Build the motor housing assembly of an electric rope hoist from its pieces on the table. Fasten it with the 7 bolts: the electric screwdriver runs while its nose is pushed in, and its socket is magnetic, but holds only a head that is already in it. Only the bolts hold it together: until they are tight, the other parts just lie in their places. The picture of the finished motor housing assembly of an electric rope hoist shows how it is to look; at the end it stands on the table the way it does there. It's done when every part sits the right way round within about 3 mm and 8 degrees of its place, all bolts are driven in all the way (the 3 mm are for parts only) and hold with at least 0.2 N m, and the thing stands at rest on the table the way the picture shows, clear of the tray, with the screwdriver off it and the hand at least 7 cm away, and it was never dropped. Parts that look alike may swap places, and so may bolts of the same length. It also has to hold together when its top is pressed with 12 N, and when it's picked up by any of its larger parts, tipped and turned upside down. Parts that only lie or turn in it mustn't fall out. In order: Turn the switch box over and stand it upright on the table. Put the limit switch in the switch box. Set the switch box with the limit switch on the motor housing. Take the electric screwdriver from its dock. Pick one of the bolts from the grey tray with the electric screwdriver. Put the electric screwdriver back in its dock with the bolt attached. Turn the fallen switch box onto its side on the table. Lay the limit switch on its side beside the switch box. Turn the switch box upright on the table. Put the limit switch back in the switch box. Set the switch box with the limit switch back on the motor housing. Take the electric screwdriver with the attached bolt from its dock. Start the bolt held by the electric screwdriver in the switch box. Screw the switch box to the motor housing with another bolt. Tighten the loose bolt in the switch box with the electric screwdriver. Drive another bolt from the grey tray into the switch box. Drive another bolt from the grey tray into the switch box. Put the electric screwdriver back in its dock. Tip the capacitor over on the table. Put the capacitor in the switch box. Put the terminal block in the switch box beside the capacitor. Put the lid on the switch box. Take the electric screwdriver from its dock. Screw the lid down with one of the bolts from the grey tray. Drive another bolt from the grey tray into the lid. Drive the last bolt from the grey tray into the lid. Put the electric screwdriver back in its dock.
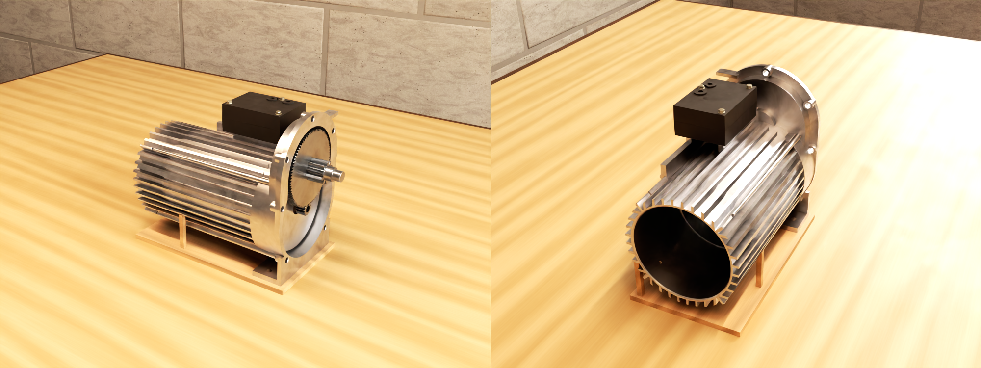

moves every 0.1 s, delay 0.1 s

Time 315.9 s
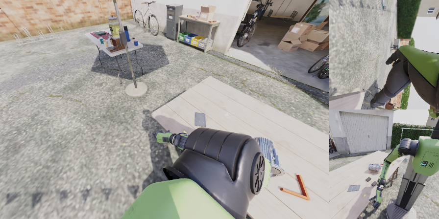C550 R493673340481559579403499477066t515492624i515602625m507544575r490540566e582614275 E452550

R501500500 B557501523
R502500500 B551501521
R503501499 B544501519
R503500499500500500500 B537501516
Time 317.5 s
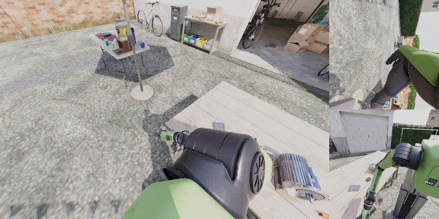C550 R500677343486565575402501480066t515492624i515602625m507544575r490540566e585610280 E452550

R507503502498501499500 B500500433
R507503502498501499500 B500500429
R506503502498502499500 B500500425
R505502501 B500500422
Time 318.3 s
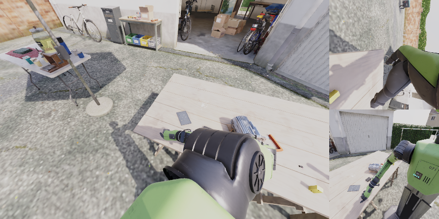C550 R506680345491569572401503484066t515492624i515602625m507544575r490540566e587607283 E452550

B500500421
R498499499 B500500425
R497498499 B500500429
R495498499501499501500 B500500434
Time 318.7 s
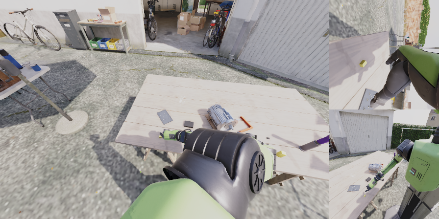C550 R505680345491569572401503484066t515492624i515602625m507544575r490540566e586607283 E452550

R494498498502499501500 B500500439
R494498498502499501500 B500500445
R493497498502498501500 B500500452
R493496497502498501500 B500500460
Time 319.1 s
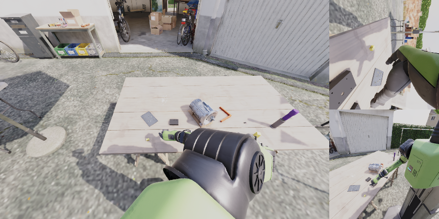C550 R503679344489567573402502483066t515492624i515602625m507544575r490540566e586608282 E452550

R492495497502499501500 B500500467
R491495497502499501500 B500500475
R491496497503498502500 B500500484
R491496496503498502500
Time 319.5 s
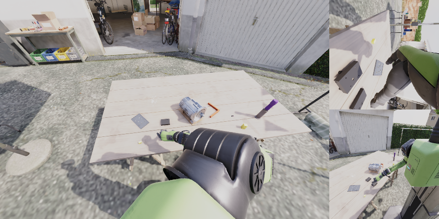C550 R500677343486565575402501481066t515492624i515602625m507544575r490540566e585610280 E452550

R491496496502499501500
R493496497502499501500
R495497498
hold
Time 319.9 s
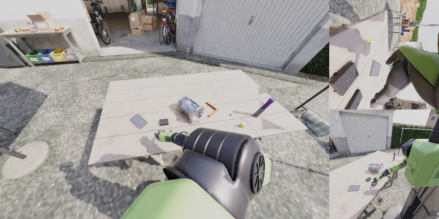C550 R496675342483562577402500478066t515492624i515602625m507544575r490540566e584612277 E452550

hold
hold
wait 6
R500499500
hold
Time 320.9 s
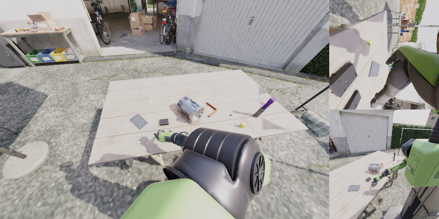C550 R496675341482561577402500478066t515492624i515602625m507544575r490540566e583612277 E452550

hold
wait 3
R499501500
R499506500e499506500
R500514500e500514501
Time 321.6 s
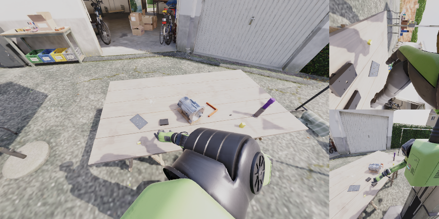C550 R496674341482561577402500478066t515492624i515602625m507544575r490540566e583612277 E452550

R500520500e500521501
R499523501e500524501
R499522500e500523501
R499517500e501518501
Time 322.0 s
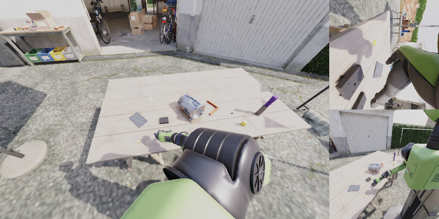C550 R496675341483561577402500478066t515492624i515602625m507544575r490540566e583612277 E452550

R500509500
hold
hold
hold
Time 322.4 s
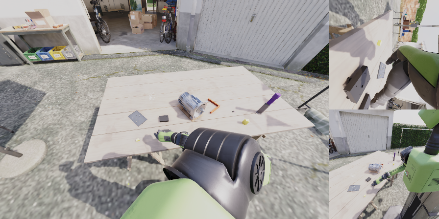C550 R496674342482561577402500478066t515492624i515602625m507544575r490540566e583612277 E452550

hold
hold
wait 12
R500497500
R500489500e500490500
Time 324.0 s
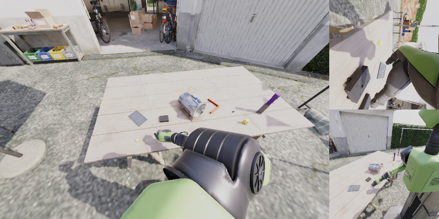C550 R496674342482561577402500478066t515492624i515602625m507544575r490540566e583612277 E452550

R500482500e499482498
R500480499e499479498
R500484499e500483499
R500491500
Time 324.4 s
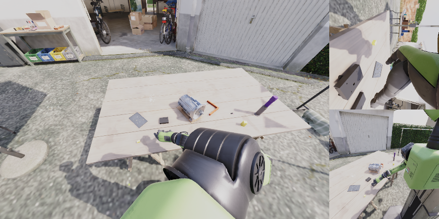C550 R496674342482561577402500478066t515492624i515602625m507544575r490540566e583613278 E452550

hold
hold
hold
hold
hold
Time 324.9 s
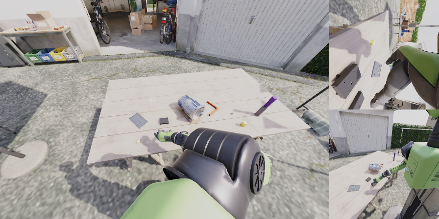C550 R496674342482561577402500478066t515492624i515602625m507544575r490540566e584612278 E452550

hold
hold
R501501502500501499500
R503502506499502499500
R505505508
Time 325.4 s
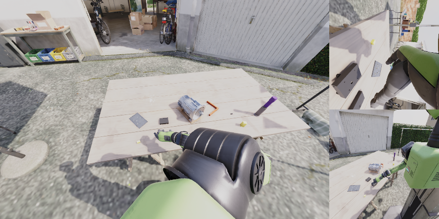C550 R496674342484562577402500479066t515492624i515602625m507544575r490540566e583612278 E452550

R505508508500501500500
R504511506501501501500
R503514505502501501500
R502517504503501501500
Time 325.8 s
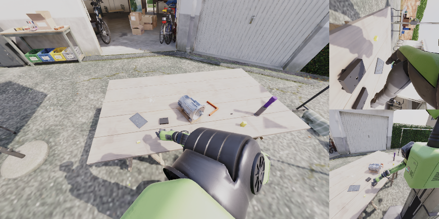C550 R498678345484561577402500480066t515492624i515602625m507544575r490540566e582612279 E452550

R501520502503502502500
R501523501502502502500
R501525501502503501500
R500518501
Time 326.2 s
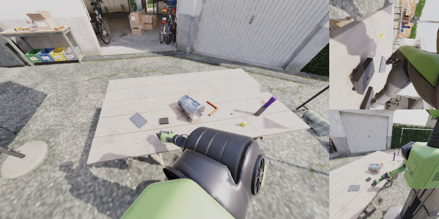C550 R499688347485558580401498483066t515492624i515602625m507544575r490540566e577618275 E452550

R500508500501501500500
hold
hold
hold
hold
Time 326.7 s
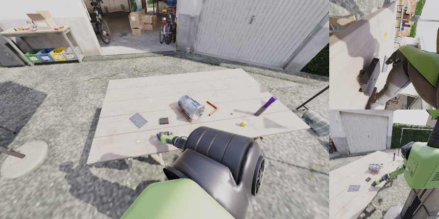C550 R499691347486557581401498484066t515492624i515602625m507544575r490540566e573621273 E452550

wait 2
R500502500
R500508501501501500500
R499512501
R498512499501501500500
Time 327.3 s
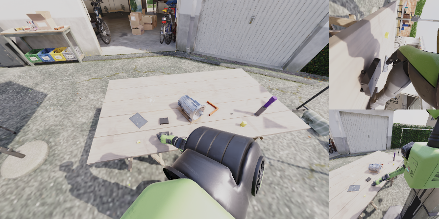C550 R499693347486557581401498485066t515492624i515602625m507544575r490540566e572622272 E452550

R499510499501501500500
R499508500
R500505500500501500500
R500502500
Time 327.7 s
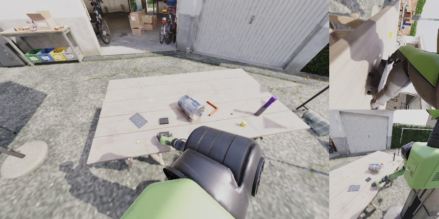C550 R498697347487556582401498486066t515492624i515602625m507544575r490540566e569625271 E452550

hold
hold
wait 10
R501501499
hold
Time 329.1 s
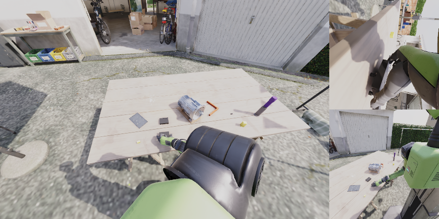C550 R499698347488556582401498486066t515492624i515602625m507544575r490540566e568625271 E452550

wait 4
Rt500501500i500499500
Rt500506501i500493501
Rt500506500
Rt500505500i500495500
Ri501498500
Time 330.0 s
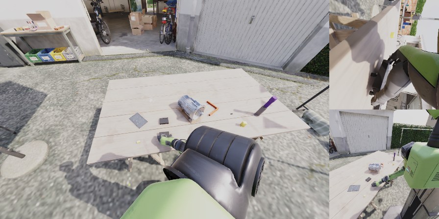C550 R499698347488556582401498486058t515497625i515596626m507544575r490540566e568625271 E452550

Rt500507501i501493501m500500497r500500498
Rt500501500i500499500m499500500r500499500
Ri500501500
Ri500502499m500500501r500500501
hold
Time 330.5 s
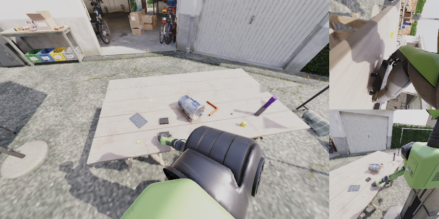C550 R499698347488556582401498486054t515500624i515593626m506544574r490540566e568625271 E452550

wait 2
Rt500505500i500493500
hold
Rt500502500i500498500
Rt500505501i500495501r500500499
Rt500509501i500491501m500500497r500500497
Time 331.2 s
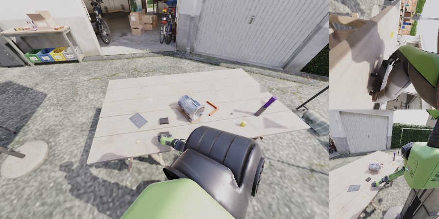C550 R499698347488556582401498486051t515501624i515591625m506544574r490540566e568625271 E452550

hold
Rm500500497r500500497
Rm500500497r500500497
Rm500500497r500500497
Rm500500497r500500497
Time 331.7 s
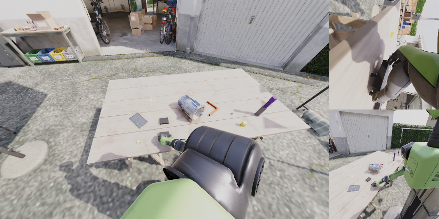C550 R499698347488556582401498486050t515502625i515590625m506544570r490540562e568625271 E452550

Rm500500497r500500497
Rm500500497r500501498
Rm500500497r500501498
R500497500m500501498r500501499
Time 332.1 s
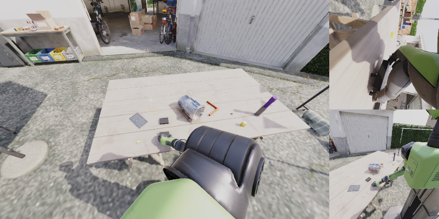C550 R499698347488556582401498486050t515502625i515590625m506544566r490541558e568625271 E452550

R500494500500499501500r500501499
R500489501m500501499
R500484501499499500500r499501499
R501479500498498499500
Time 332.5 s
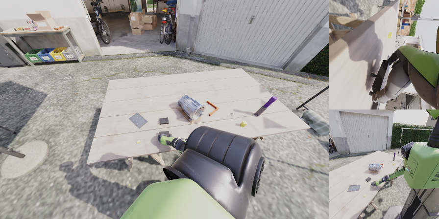C550 R499695347486556582401497485051t515502625i515590625m506545564r490542557e570624271 E452550

R501476500
R501484500499499500500
hold
R500499500
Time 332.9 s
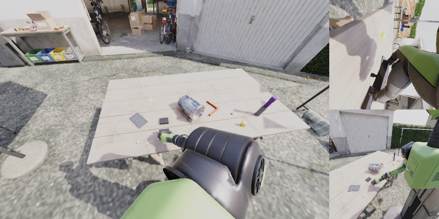C550 R499687347485558580402498483051t515502625i515590625m506545563r489543556e577618275 E452550

R499500500501500500500
hold
R500500500
hold
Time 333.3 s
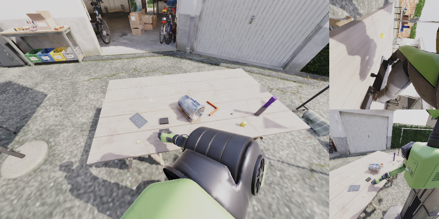C550 R499687347484558580402498482051t515502625i515590625m506545563r489543556e577618275 E452550

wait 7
Rt499509500
hold
hold
hold
Rt501508501
